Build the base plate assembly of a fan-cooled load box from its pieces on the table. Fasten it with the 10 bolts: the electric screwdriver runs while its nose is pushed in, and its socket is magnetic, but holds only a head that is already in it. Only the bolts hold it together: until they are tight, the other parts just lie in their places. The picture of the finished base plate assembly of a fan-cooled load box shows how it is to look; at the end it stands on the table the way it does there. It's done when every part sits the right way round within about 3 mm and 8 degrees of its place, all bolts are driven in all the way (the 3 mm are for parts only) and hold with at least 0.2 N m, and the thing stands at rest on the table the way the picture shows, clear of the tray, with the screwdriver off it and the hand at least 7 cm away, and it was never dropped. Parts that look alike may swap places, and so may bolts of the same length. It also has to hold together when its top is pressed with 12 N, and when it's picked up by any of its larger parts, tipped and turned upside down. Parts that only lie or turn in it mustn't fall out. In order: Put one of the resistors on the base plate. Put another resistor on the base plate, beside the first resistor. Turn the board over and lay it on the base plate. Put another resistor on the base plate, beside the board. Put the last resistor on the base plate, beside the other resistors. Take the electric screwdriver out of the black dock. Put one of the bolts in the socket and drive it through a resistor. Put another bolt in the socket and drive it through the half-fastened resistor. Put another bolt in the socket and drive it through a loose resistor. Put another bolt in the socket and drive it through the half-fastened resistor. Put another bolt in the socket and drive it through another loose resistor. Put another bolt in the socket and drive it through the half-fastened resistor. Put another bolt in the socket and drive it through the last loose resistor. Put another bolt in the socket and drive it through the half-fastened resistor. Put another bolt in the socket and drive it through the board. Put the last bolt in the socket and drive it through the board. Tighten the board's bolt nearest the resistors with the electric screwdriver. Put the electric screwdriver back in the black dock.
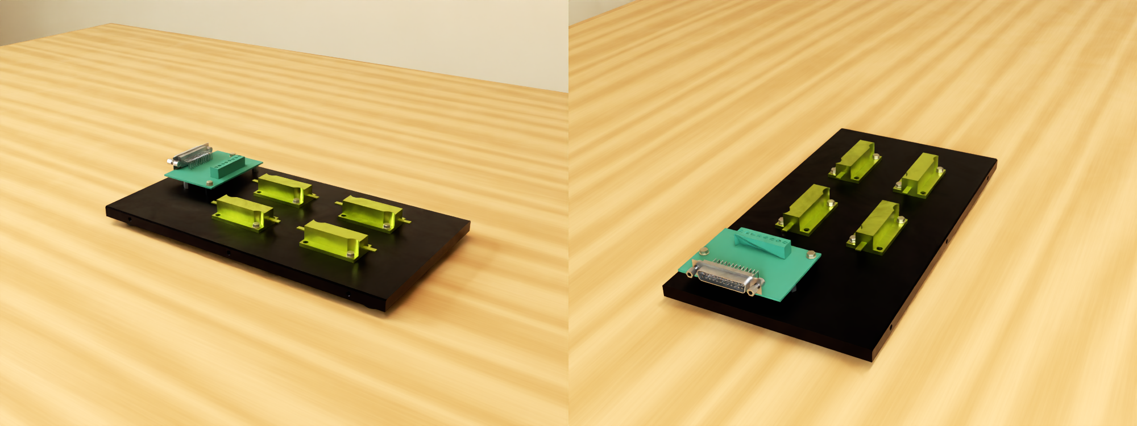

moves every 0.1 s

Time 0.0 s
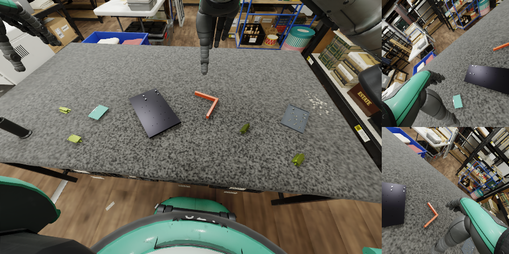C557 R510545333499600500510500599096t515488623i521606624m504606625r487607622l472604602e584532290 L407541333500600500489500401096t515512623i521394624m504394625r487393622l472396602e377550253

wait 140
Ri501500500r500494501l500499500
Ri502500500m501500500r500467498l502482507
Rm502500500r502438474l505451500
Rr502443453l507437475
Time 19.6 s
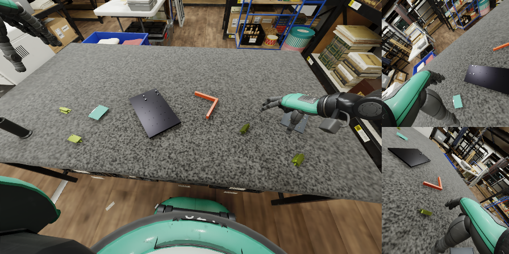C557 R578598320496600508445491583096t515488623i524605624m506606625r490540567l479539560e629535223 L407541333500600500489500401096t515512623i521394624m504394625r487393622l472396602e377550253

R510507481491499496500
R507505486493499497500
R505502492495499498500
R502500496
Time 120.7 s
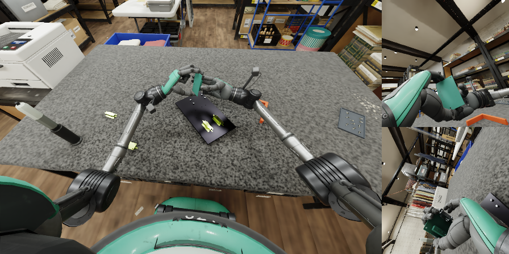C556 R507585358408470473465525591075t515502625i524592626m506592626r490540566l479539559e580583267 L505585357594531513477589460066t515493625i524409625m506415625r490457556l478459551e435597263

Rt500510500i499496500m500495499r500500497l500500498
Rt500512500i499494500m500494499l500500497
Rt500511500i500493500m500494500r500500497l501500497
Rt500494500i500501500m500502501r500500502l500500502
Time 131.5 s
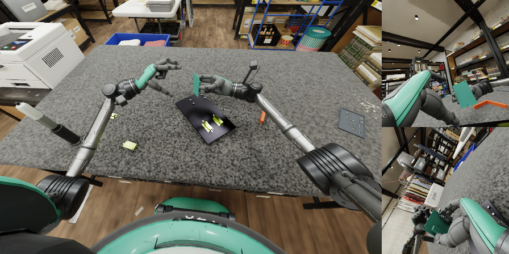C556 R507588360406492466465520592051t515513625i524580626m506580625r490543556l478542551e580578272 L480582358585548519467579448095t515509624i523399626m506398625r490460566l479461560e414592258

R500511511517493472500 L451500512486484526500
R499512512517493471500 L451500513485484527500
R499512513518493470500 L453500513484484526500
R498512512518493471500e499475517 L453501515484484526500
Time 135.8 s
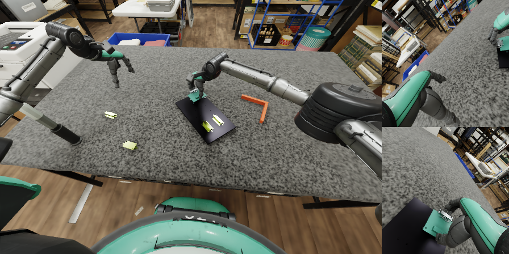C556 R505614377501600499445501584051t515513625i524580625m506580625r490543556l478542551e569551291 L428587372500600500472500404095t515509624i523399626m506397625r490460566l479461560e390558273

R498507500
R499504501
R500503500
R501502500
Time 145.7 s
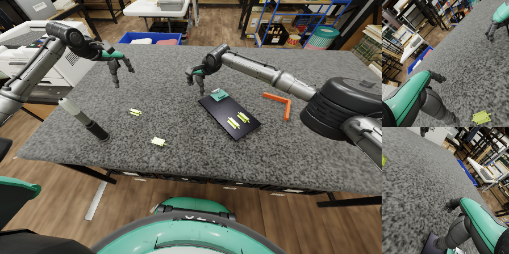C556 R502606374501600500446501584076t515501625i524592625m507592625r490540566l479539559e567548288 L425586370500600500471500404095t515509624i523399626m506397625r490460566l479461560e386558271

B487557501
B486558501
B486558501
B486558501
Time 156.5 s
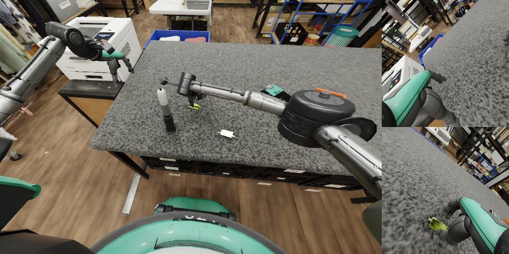C556 R502619370502600505540495592032t515523625i524570625m506570625r490540566l479539560e559554293 L427586377500600500470500405095t515509624i523399626m506397625r490460566l479461560e387558279

R501513498
R501507500
R500503500
hold
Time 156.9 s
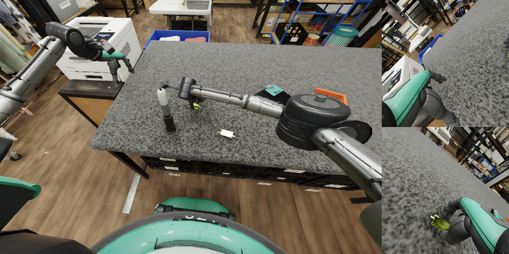C556 R502622369502600505540495592032t515523625i524570625m506570625r490540566l479539560e558556293 L427586377500600500470500405095t515509624i523399626m506397625r490460566l479461560e387558279

hold
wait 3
R500501500t500502500m500499500
R500502501t500507499i499498500m500497499r500500499l500500499
R499502500t500511498i499496500m500495499r500500497l500500497
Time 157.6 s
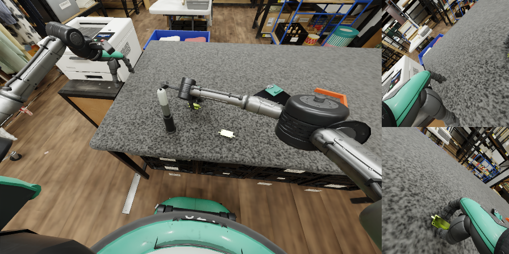C556 R502622370502600505540495592027t515527624i524570625m506569625r490540565l479539559e558556293 L427586377500600500470500405095t515509624i523399626m506397625r490460566l479461560e387558279

R499501500t501512497i499495499m500495498l501500497
Rt501509498i500495499m500495499r500500497
Rt500506499i500496499m500496499r500500497l501501498
Rr500500497l500500498
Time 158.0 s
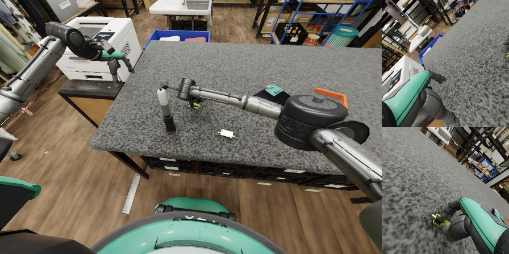C556 R502622370502600505540495592012t516537622i523564624m506563624r490540562l480540556e557557293 L427586377500600500470500405095t515509624i523399626m506397625r490460566l479461560e387558279

Ri500498500m500497500r500500497l500500498
Rt500503499i500497500r500500497l500500498
Rt500504499m500497500l500501498
Rt500505499i500497500m500496499r500501498l500501498
Rr500501498l500501498
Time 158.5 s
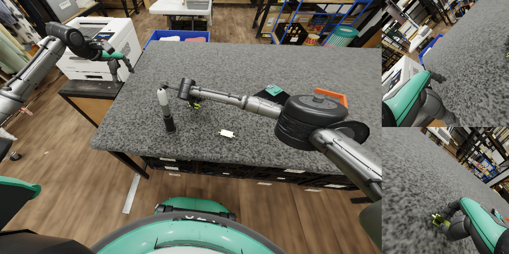C556 R502622370502600505540495592010t516537623i524563625m506562624r491541558l479541552e557557293 L427586377500600500470500405095t515509624i523399626m506397625r490460566l479461560e387558279

Ri499496499
Rt501506498m500496499r499501499l500501499
Rr499501499
hold
Rr500502499
Rm499495498
hold
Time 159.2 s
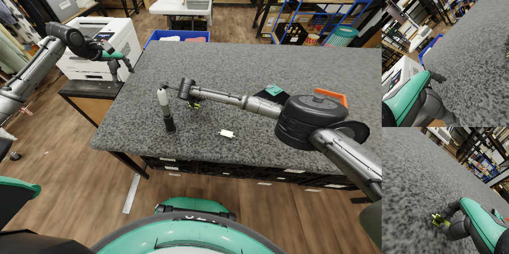C556 R502622370502600505540495592010t516537623i523562625m506562624r490543556l479542551e557557293 L427586377500600500470500405095t515509624i523399626m506397625r490460566l479461560e387558279

hold
Rm500496499
hold
hold
hold
hold
hold
hold
hold
Rt500506498
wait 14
Rm500495498
hold
hold
Ri500497499
hold
hold
hold
hold
hold
hold
hold
hold
hold
R500499500
R500496500
R501491500
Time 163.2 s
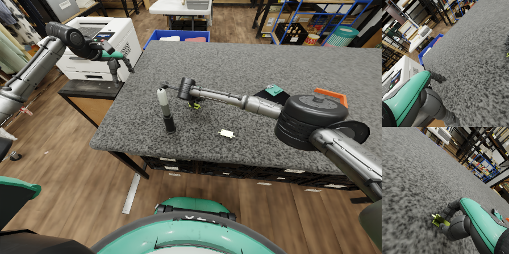C556 R502622370502600505540495592010t516537623i523562625m506561624r490543556l479542551e557557293 L427586377500600500470500405095t515509624i523399626m506397625r490460566l479461560e387558279

R505485501500501500500
R510480501500502500500
R519474502499503500500
R527471502500504500500e524485502
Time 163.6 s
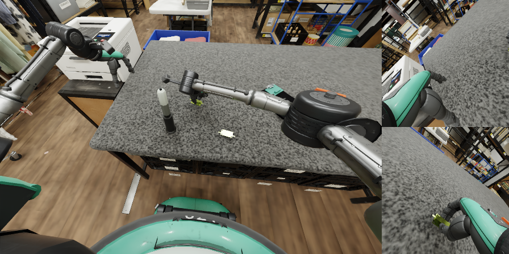C556 R506615370502600505542495591010t516537623i523562625m506561624r490543556l479542551e562554293 L427586377500600500470500405095t515509624i523399626m506397625r490460566l479461560e387558279

R538472503500506500500
R546478501500507500500
R552485500499507500500
R555491499499508500500e536493489
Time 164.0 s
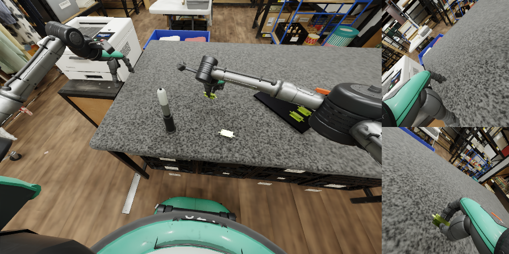C556 R523605370502600505550495587010t516537623i523562625m506561624r490543556l479542551e575549291 L427586377500600500470500405095t515509624i523399626m506397625r490460566l479461560e387558279

R556495501500508500500
R556497502500508500500
R556500501499508499500
R556500500499509499500e527496486
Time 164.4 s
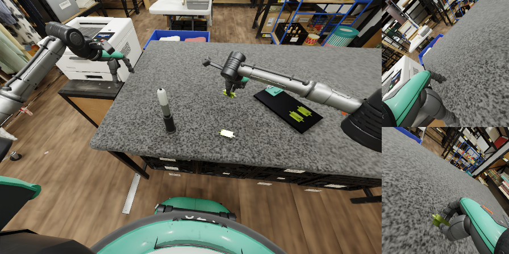C556 R545604370503600504559495581010t516537623i523562625m506561624r490543556l479542551e588548286 L427586377500600500470500405095t515509624i523399626m506397625r490460566l479461560e387558279

R556500501500509500500
R556499503500508500500
R557499503500508500500e520495485
R556500501500508499500
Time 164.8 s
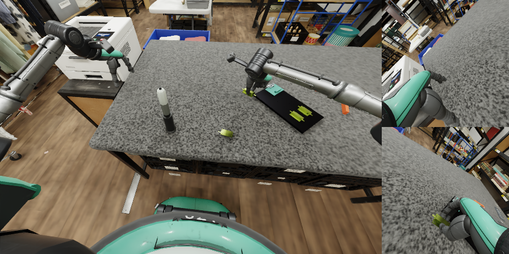C556 R568604370503600503568495573010t516537623i523562625m506561624r490543556l479542551e597546279 L427586377500600500470500405095t515509624i523399626m506397625r490460566l479461560e387557279

R556500499500509499500t501507498i500497500
R555500499500508500500
R556501501500508500500e514496488
R556504502500508500500
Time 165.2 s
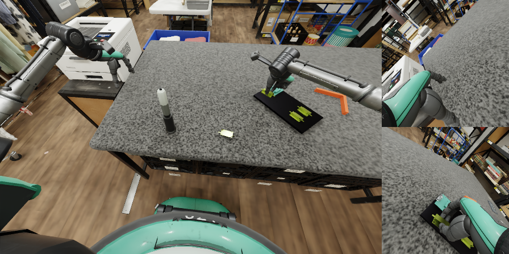C556 R590604370504600503576495565010t517537623i524562625m506561624r490543556l479542551e603545274 L427586377500600500470500405095t515509624i523399626m506397625r490460566l479461560e387558279

R554507503500508499500i499496499m499495498
R551510504501508500500
R544513504501507500500
R536515502500506500500
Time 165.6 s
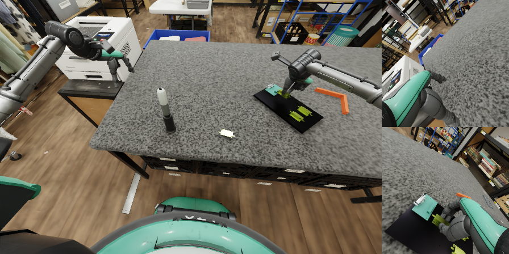C556 R611608371504600503583495556010t517537623i523562625m506561624r490543556l479542551e604546272 L427586377500600500470500405095t515509624i523399626m506397625r490460566l479461560e387558279

R526512501500504499500t500508498
R517509501
R508504501i500496499
R503501500
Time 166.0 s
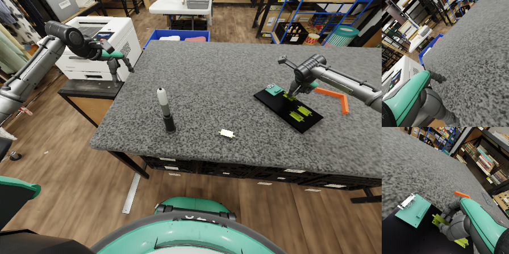C556 R619612371504600502584495553010t516537623i523562625m506561624r490543556l479542551e603548273 L427586377500600500470500405095t515509624i523399626m506397625r490460566l479461560e387558279

hold
hold
hold
Rt500509497
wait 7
Rt499509497
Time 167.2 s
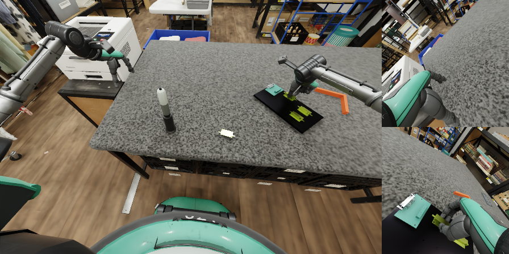C556 R619612371505600502584495553010t516537623i524562625m506561624r490543556l479542551e603548273 L427586377500600500470500405095t515509624i523399626m506397625r490460566l479461560e387558279

hold
Ri499495499
hold
hold
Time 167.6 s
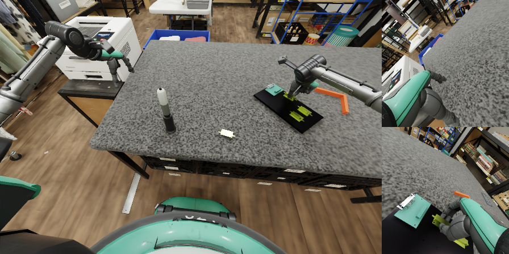C556 R619612371505600502584495553009t516537623i523562626m506561624r490543556l479542551e603548273 L427586377500600500470500405095t515509624i523399626m506397625r490460566l479461560e387558279

Rt500509497
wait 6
Rm500495499
R500501500500500501500
R501504499500499501500
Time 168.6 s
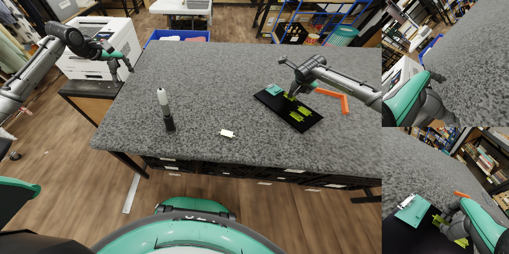C556 R619613372504600502584495553009t516537623i523562626m506561625r490543556l479542551e603548273 L427586377500600500470500405095t515509624i523399626m506397625r490460566l479461560e387558279

R501507499500497502500e501499499
R501509499499496502500
R501507499499496502500
R500506499
